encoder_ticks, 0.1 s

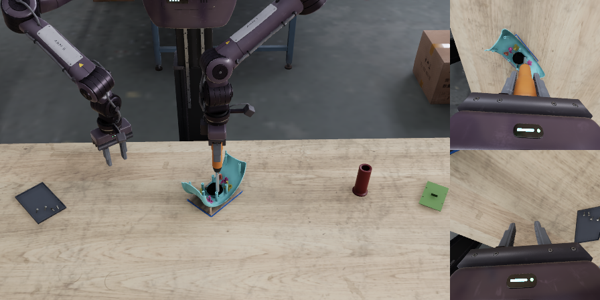R joints 78 50 -112 104 -61 -15 -74, 403 -229 121, 0 0 -100, 57 -82 0, 40. L joints 101 18 -125 94 -57 8 75, 475 79 204, 0 -1 -100, 100 0 0, 35. Torso joints 852. Base. Camera 1567 87 1176, -75 1 -66, 1 100 0
2937,2623,771,3231,1354,1882,1209,40,3197,2253,626,3119,1397,2140,2906,35,852,0,0,2048

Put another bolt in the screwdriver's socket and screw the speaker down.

2936,2623,771,3231,1356,1881,1208,40,3189,2248,619,3113,1406,2134,2906,0,853,0,0,2048
